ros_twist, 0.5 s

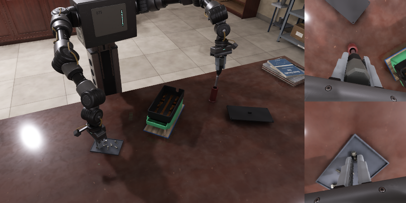R 659 -334 21, 0 0 -100, -98 -21 0, 10. L 677 415 247, 24 -4 -97, -13 -99 0, 29. Base. Camera 1432 -485 922, -66 39 -64, 51 86 0

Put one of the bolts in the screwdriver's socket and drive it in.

right_twist: {linear: {x: -0.001, y: -0.001, z: -0.010}, angular: {x: 0.00, y: 0.00, z: 0.00}}
right_gripper: {position: 0.010}
left_twist: {linear: {x: 0.000, y: 0.000, z: 0.000}, angular: {x: 0.00, y: 0.00, z: 0.00}}
left_gripper: {position: 0.000}
cmd_vel: {linear: {x: 0.000, y: 0.000}, angular: {z: 0.000}}
